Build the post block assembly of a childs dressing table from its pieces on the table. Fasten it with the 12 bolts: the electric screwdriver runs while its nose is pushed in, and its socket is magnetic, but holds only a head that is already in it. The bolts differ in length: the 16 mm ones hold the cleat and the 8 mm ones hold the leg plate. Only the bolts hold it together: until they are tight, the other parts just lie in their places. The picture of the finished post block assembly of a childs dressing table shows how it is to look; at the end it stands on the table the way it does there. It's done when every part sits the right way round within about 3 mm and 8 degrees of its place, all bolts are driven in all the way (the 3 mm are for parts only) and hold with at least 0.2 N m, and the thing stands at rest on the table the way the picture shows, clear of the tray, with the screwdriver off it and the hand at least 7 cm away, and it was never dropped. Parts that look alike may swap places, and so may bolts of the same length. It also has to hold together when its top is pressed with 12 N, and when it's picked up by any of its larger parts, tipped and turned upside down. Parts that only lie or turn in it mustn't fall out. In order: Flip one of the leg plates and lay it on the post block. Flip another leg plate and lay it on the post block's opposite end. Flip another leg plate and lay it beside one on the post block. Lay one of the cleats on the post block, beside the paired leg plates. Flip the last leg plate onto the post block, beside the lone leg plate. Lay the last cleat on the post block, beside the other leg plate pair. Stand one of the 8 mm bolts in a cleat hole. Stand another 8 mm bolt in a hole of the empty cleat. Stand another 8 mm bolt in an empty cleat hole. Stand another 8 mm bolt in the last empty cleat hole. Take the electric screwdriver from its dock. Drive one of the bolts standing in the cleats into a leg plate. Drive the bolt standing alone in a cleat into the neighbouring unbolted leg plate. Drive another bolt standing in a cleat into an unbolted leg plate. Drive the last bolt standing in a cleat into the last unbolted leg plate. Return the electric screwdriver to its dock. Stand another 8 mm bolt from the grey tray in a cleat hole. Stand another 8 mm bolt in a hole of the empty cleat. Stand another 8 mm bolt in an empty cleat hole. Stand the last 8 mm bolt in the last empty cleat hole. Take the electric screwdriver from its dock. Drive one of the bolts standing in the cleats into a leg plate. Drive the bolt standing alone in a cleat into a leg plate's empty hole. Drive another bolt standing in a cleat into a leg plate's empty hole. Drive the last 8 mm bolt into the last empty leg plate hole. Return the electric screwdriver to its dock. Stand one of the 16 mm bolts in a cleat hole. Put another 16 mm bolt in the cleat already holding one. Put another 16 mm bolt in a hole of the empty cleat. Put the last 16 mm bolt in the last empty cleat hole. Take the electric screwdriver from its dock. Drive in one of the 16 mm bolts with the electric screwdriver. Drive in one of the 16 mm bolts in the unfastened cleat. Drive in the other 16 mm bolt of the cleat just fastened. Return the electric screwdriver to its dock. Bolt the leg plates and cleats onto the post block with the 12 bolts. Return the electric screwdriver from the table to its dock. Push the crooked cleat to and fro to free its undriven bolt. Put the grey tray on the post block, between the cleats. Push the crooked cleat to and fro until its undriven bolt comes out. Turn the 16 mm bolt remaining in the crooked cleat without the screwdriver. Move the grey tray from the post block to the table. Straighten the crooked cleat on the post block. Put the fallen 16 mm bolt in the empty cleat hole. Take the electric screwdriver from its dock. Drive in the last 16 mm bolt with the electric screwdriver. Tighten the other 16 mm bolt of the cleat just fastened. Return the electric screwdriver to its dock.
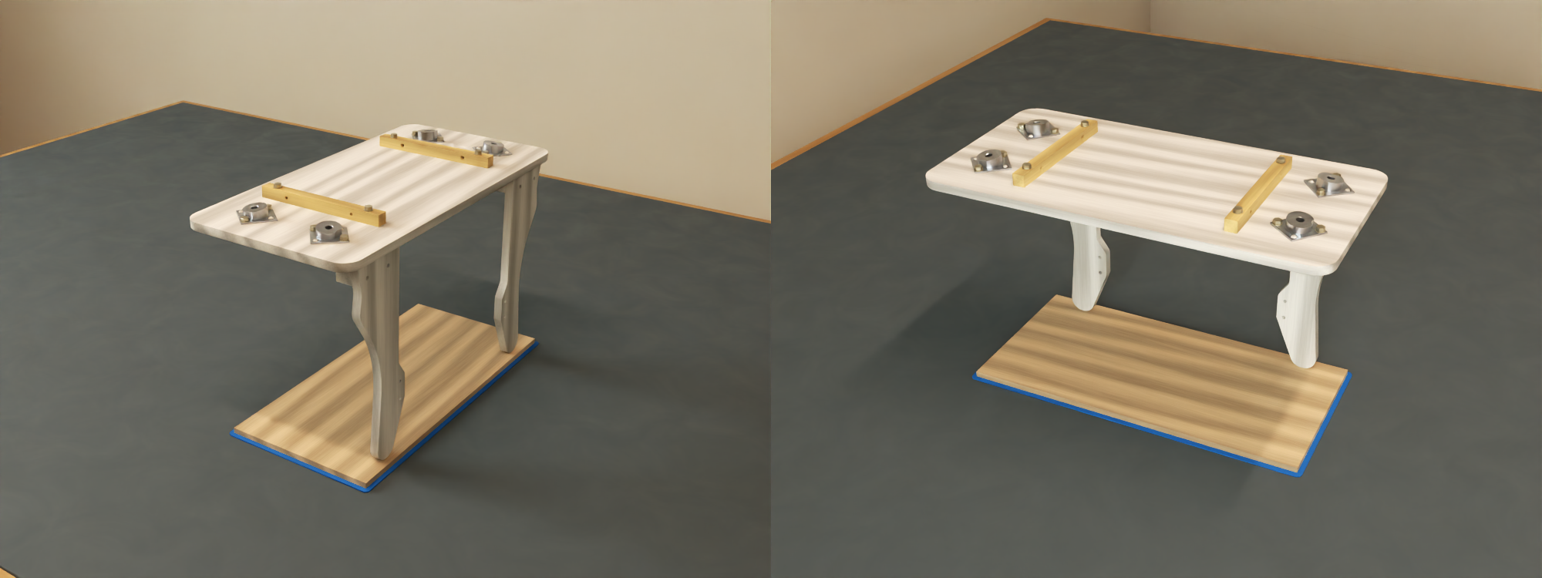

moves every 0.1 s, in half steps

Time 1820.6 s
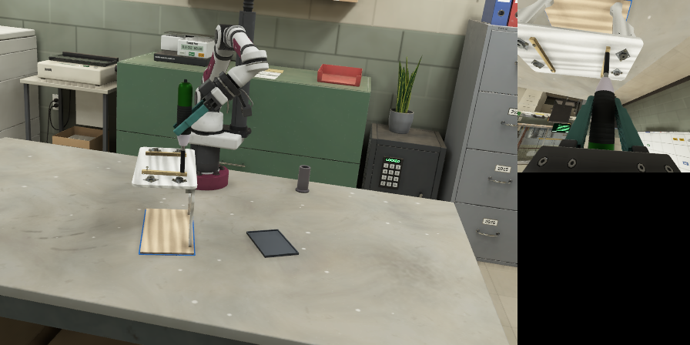C519 R456589585430570486519500402035

R502498493500466500500
R502498493500466500500
R502498493500466500500
R502498493500466500500
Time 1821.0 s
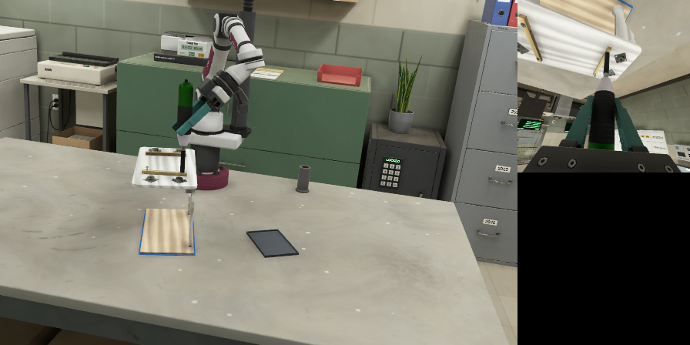C519 R457589584436570469543500410035

R504498495500466500500
R504498495500466500500
R504500495502466499500
R505500494502466499500
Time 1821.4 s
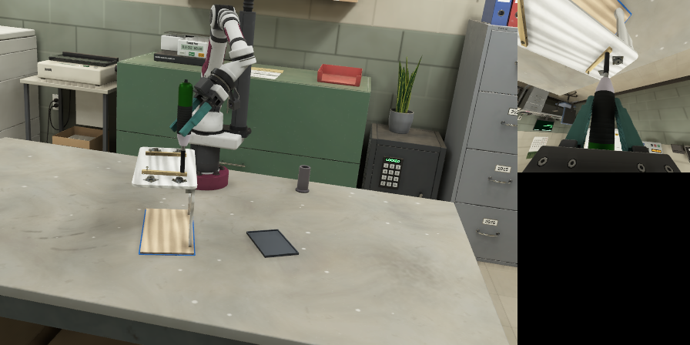C519 R457589582446570454565500424035

R506500495500466500500
R505500496500466500500
R505498496500466500500
R505500496502466499500
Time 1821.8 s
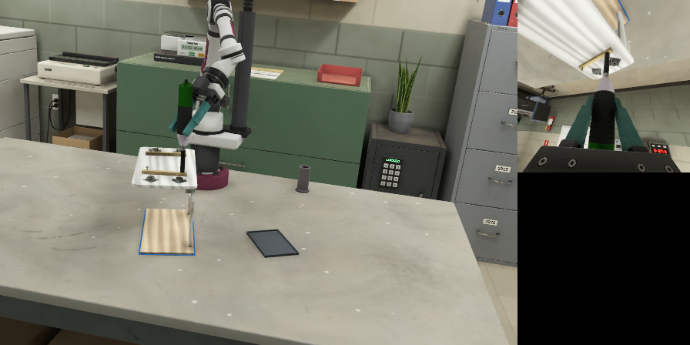C519 R458589581459570442582500443035

R506500495502466499500
R506502498502466499500
R506502498500470500500
R504500499500482500500
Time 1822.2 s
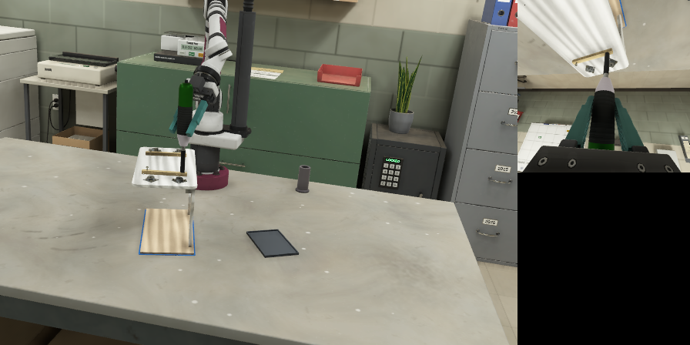C519 R460590581475570434593500464035

hold
R500502500
hold
hold
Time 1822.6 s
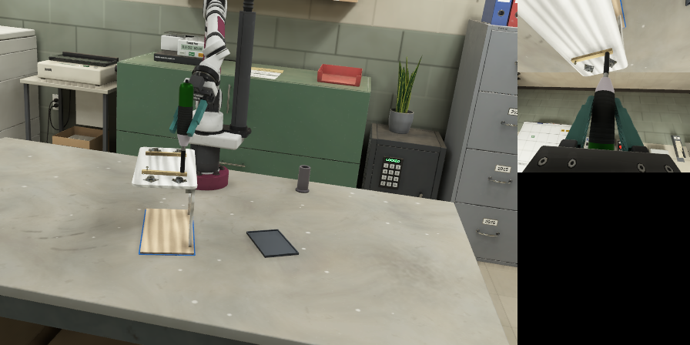C519 R460589581476570433594501467035

hold
hold
hold
hold
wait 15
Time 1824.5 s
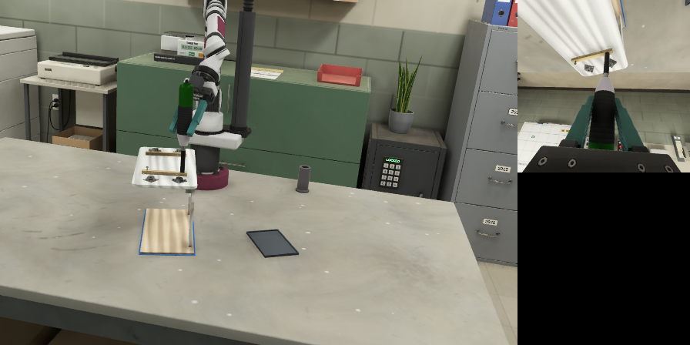C519 R460590581476570433594501467035

hold
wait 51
R500502500502496499500
R503502500502490499500
R503502500500486500500
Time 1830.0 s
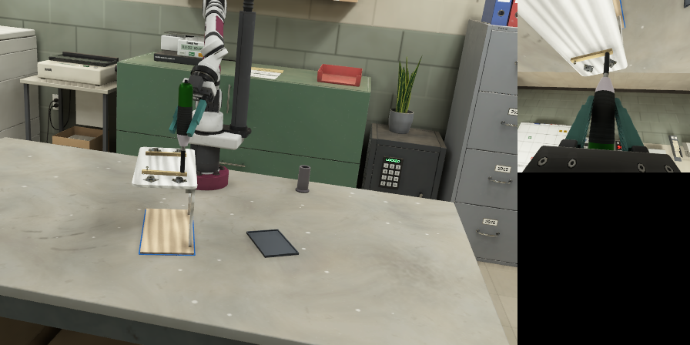C519 R460590581479571432595500470035

R504500499501484502500
R504502499502484499500
R503502500502484499500
R504502502502486499500
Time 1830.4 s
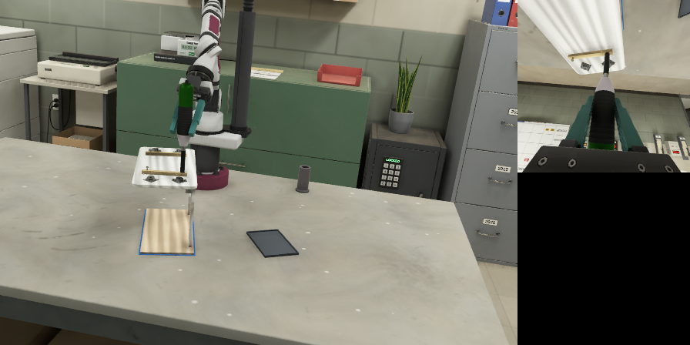C519 R460590580487570430598500482035

R504502502502486499500
R506502501503484500500
R506502501503484500500
R504502502502486499500
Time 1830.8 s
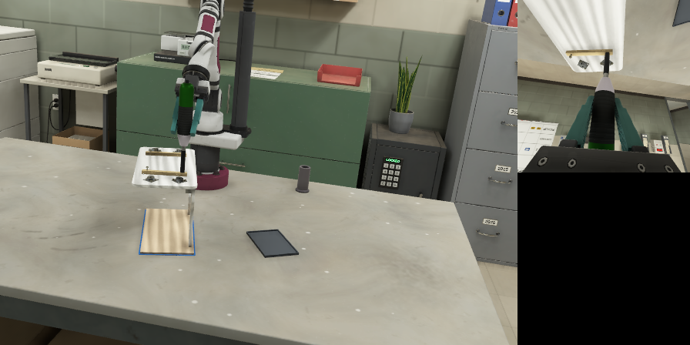C519 R461590580493570429600501491035

R504502502502486499500
R504502502504484499500
R506502501504484499500
R506502501503484498500
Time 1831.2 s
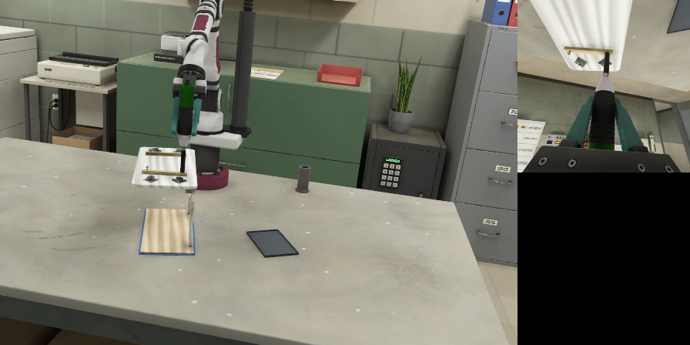C519 R462590580502570429600501504035

R504502502502484499500
R504498502502490499500
R504494502
R503490500
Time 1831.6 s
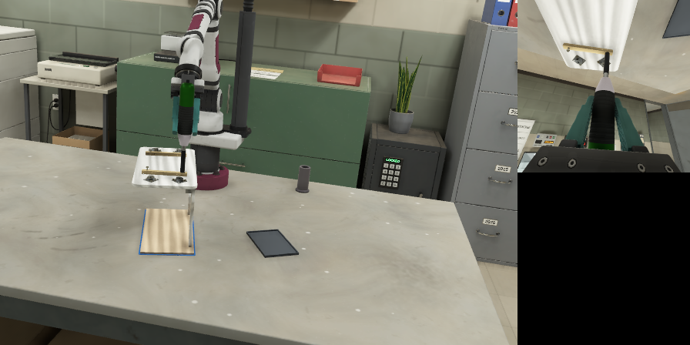C519 R462589580507570429599501511035

R501484502
R501480502
R502482499
R500486497
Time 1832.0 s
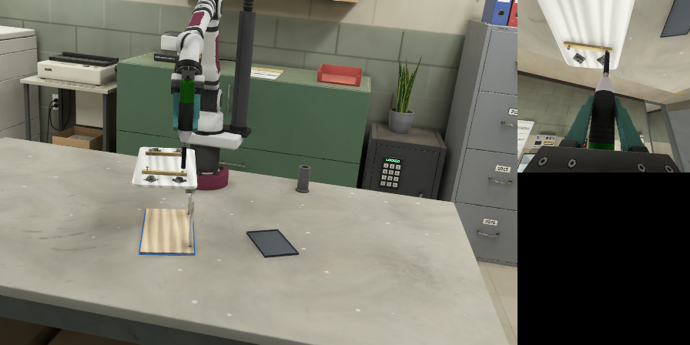C519 R462587581508571430599500511035

hold
hold
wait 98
R500496500
R500490500
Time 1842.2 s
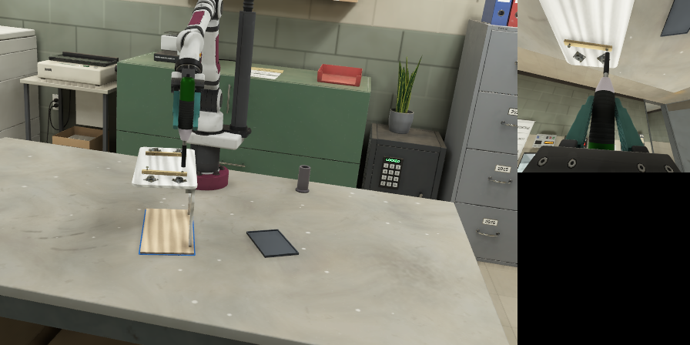C519 R463586580508571430599500511035

R503484500502498499500
R511480502
R525484504505498496500
R545492507510498493500
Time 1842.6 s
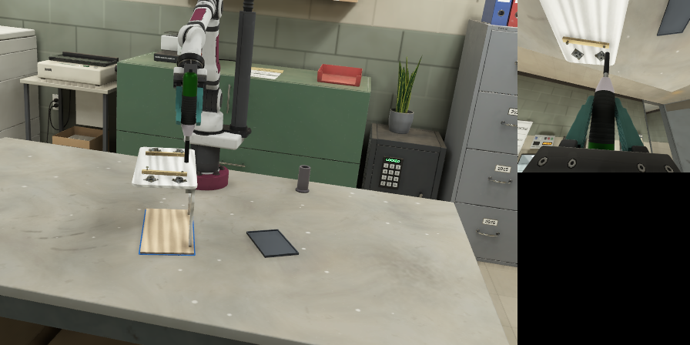C519 R464583580509572431599500512035

R566506511516498488500
R589520519519496486500
R602530524522496486500
R607534527525498487500
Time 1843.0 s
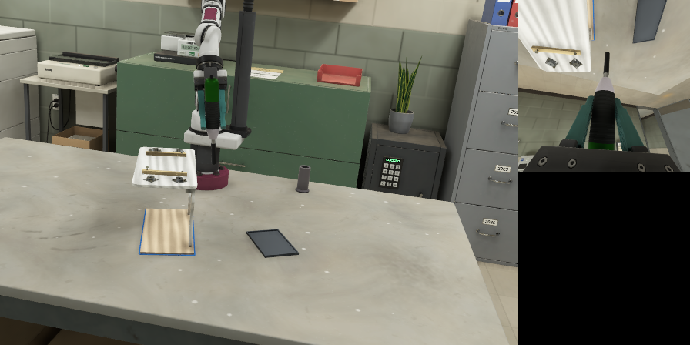C519 R482586584516580442599489513035

R607532530525500487500
R605528537526500488500
R604524543527500493500
R603524545526502495500
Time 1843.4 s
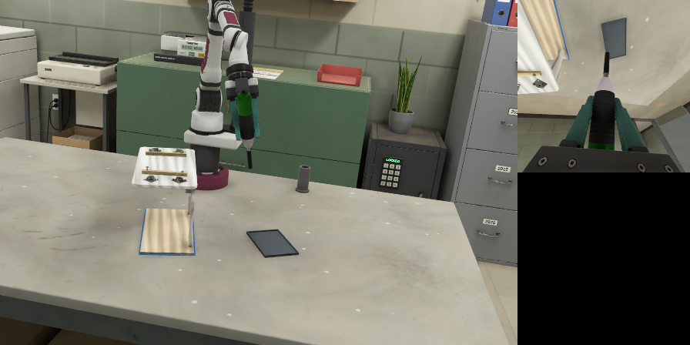C519 R503593592521588457598481509035

R603522548525506497500
R601522552523508498500
R598520555523508501500
R593518558520510503500
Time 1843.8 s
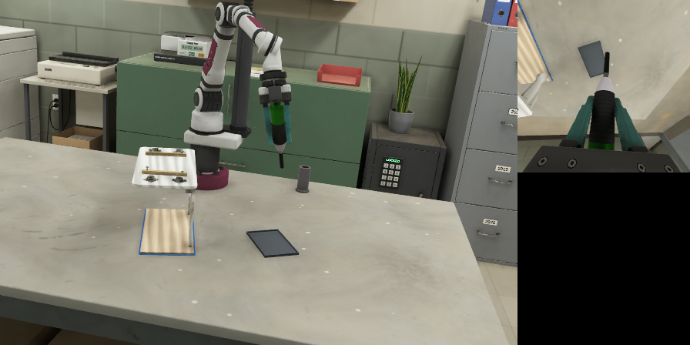C519 R524597602518594472598481500035

R590518560518512504500
R589516563518512507500
R587514567514514509500
R582512571512516509500
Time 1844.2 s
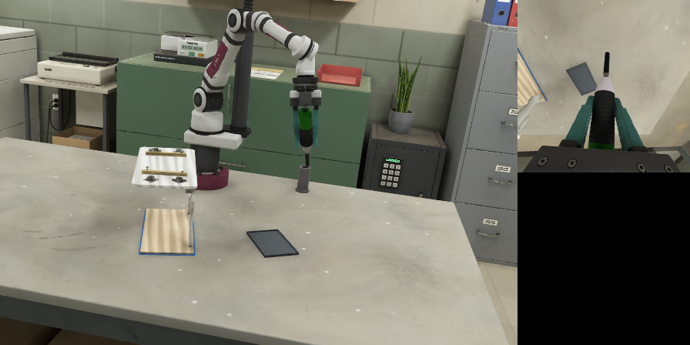C519 R542601615510598481599488488035

R579510576510516510500
R576508578508518511500
R566510583504520512500
R560512588502520513500
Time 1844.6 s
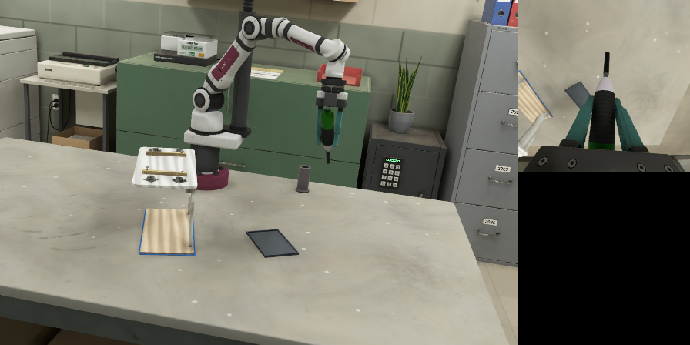C519 R557603632499599484597497474035

R552512593500520513500
R543512598498522514500
R533512602496524515500
R521510606493524518500
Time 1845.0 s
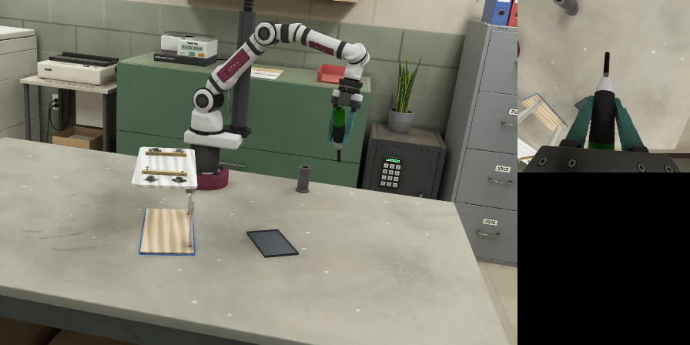C519 R566606652486598483591505459035

R508508608490522517500
R493510608489522518500
R481512606485524521500
R473512602481524522500
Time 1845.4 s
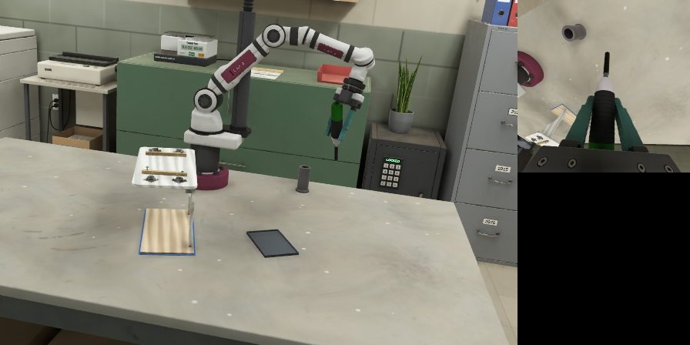C519 R566607671473594478583511446035

R464508596477522519500
R457506589476520518500
R452506583473520517500
R450506577472518516500
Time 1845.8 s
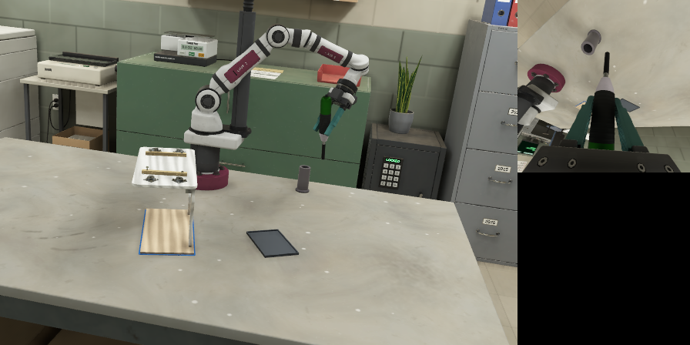C519 R559609691458584467572509432035

R452508566474514515500
R458512551478512511500
R468522534483510508500
R480536517488506504500
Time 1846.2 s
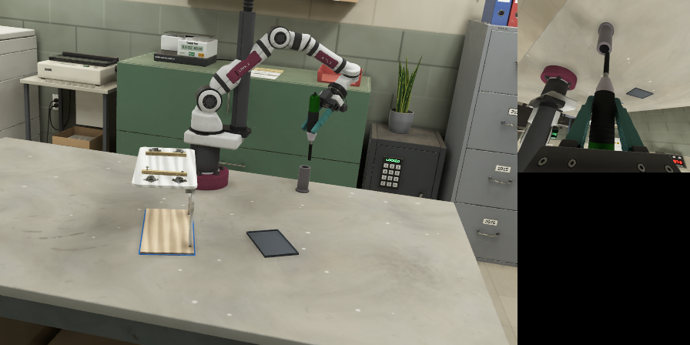C519 R549613704447572455564500423035

R490544507
R497548502
R501548502
R501550502
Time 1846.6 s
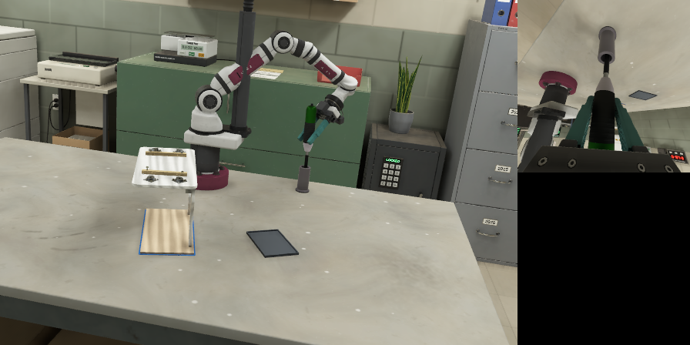C519 R548621704446571454564498423035

R501550502
R500548500
R500540500
R500532500
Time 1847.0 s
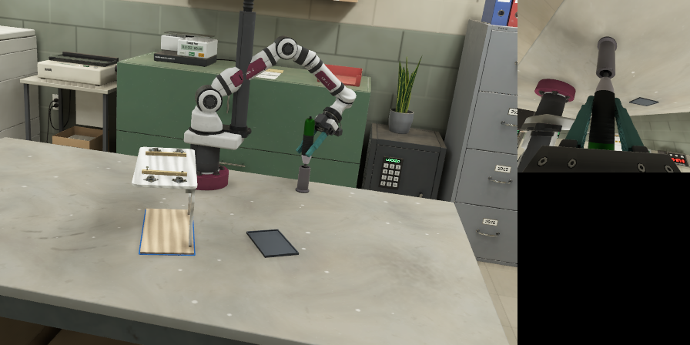C519 R548632704446571454564499423035

R498524501
R498516501
R500508503
R500504500
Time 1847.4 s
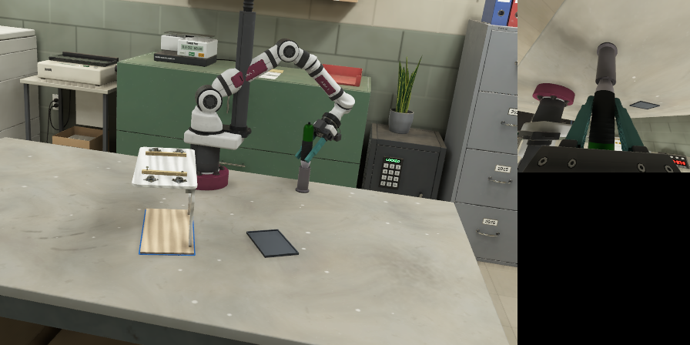C519 R548637705446571454564499423035

R500502500
hold
R501500502
hold
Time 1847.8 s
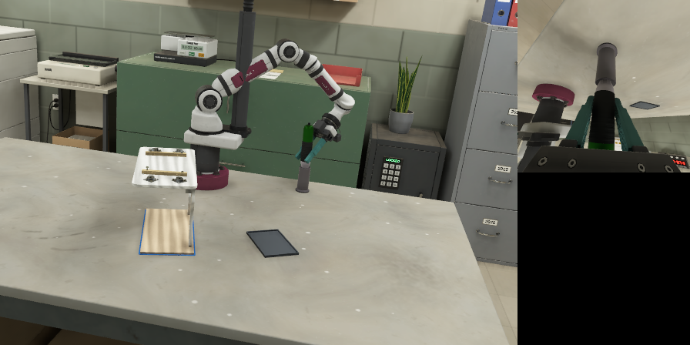C519 R547638704446571454564498423035

hold
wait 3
R500500500500500500520
hold
hold
